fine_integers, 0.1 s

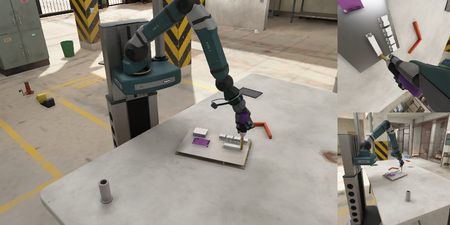R 538 309 152, 84 -10 -53, -30 74 -61, 0, tips 71 92 78, 22 49 85, 5 42 73. Base. Camera 1314 -433 815, -80 37 -48, 44 90 -4
53848,30856,15237,-7270,20537,-5323,0,7145,9232,7837,2189,4926,8528,478,4178,7258,0,0,0

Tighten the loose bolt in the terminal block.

53846,30872,15018,-7288,20577,-5309,0,6383,9595,7970,2196,4785,8002,502,4317,6561,10,0,5
